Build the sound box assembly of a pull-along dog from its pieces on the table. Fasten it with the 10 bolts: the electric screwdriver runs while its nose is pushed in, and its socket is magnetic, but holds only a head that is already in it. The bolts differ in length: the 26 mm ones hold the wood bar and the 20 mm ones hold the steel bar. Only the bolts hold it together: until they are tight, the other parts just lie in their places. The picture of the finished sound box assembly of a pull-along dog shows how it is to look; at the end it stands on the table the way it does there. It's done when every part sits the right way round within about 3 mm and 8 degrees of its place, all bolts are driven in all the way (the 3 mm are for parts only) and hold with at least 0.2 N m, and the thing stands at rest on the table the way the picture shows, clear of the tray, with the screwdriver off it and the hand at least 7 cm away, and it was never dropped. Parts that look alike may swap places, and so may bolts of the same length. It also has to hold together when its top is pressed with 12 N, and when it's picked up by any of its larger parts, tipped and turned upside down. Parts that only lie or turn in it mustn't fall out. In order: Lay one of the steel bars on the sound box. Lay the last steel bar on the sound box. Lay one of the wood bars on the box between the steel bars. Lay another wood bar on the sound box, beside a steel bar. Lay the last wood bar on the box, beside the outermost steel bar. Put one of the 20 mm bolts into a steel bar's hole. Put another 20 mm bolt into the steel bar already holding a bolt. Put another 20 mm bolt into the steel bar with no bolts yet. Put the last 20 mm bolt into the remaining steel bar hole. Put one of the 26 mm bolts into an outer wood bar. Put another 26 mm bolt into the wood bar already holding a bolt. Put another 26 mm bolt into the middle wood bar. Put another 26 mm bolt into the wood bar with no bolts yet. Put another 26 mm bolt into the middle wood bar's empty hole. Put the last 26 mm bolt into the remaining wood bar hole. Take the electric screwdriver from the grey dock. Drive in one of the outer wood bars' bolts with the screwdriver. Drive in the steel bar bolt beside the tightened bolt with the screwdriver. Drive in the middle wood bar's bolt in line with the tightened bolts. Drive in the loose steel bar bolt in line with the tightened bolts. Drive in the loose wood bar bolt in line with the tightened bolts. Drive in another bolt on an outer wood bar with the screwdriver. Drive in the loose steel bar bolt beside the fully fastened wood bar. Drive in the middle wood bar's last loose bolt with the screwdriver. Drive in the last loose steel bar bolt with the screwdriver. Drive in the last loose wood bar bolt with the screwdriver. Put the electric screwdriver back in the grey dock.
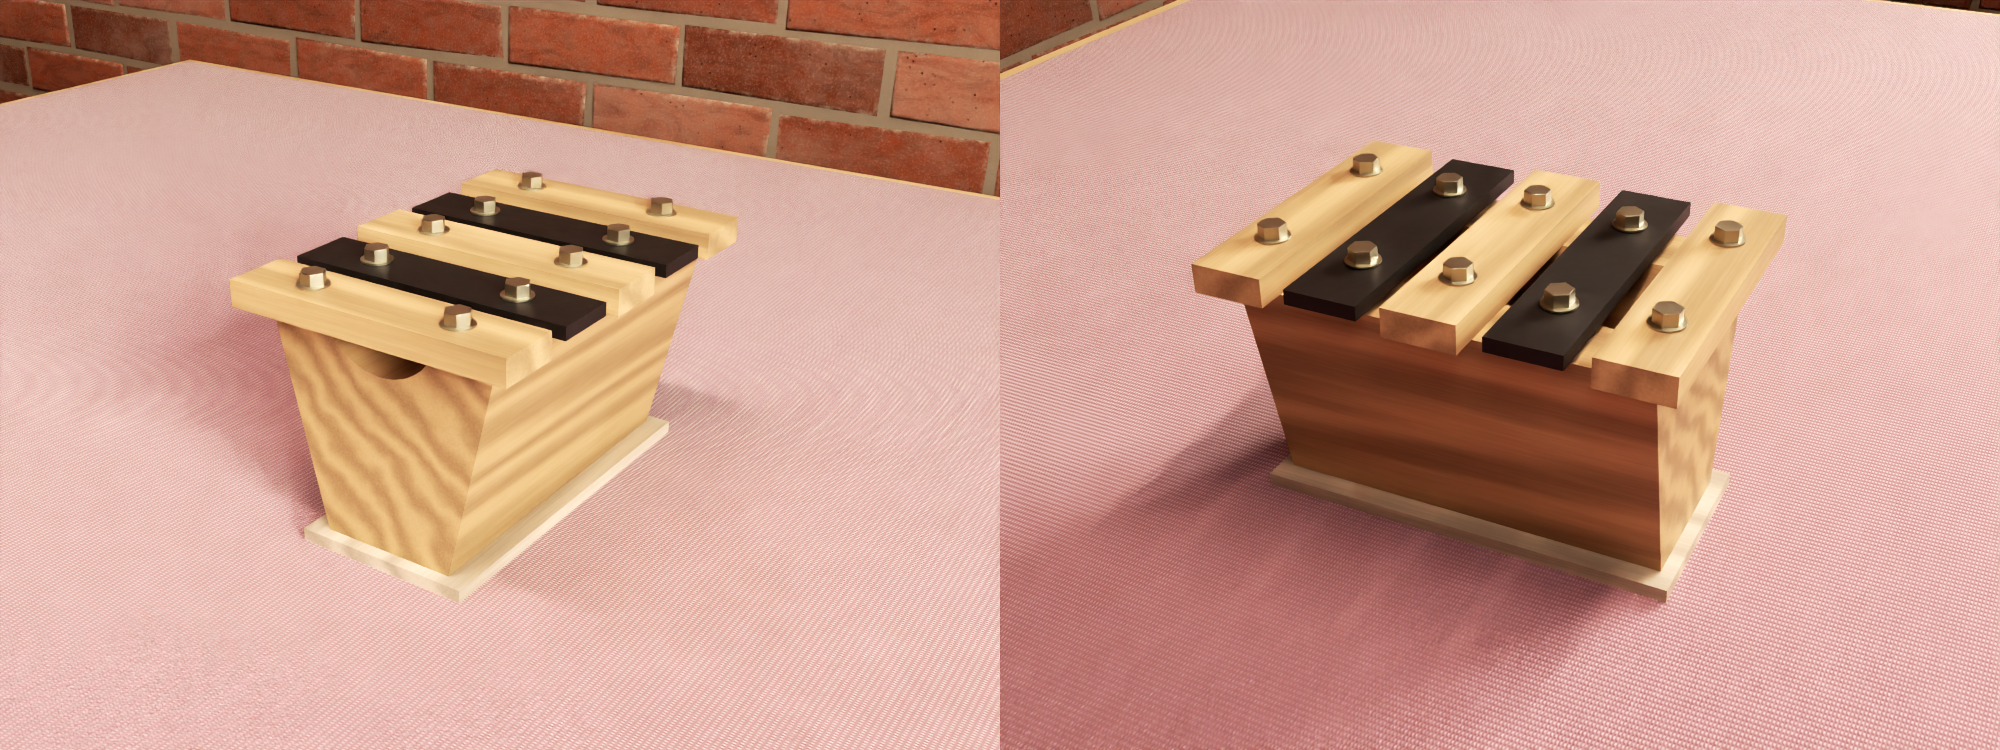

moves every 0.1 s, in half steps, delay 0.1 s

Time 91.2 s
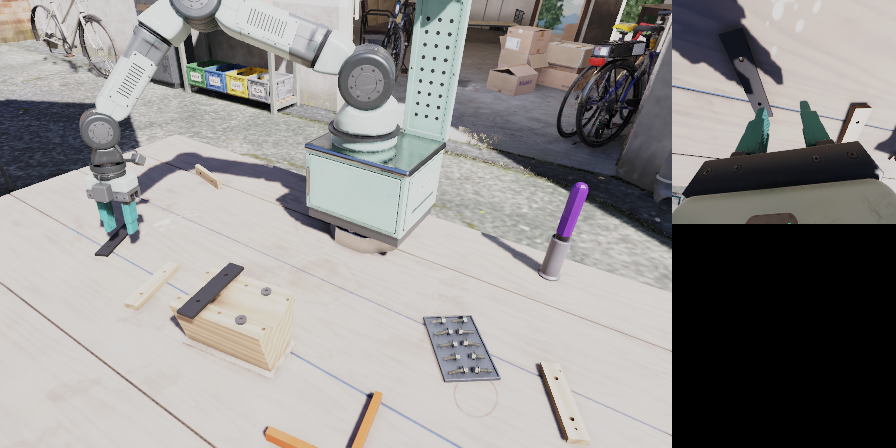C532 R384638460500600492599499487044e436523492

R465532533512496500500
R481522517506498500500
R492512510
hold
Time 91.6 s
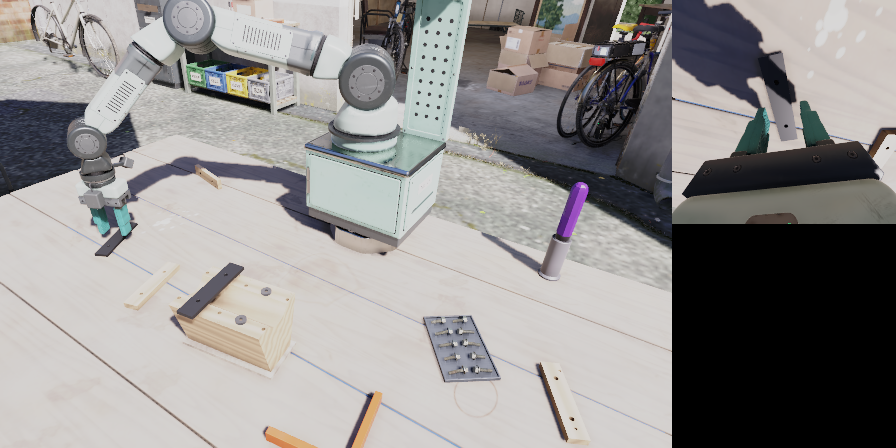C532 R376644467501600500599499490044e433533490

hold
hold
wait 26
R500504500
R500508500
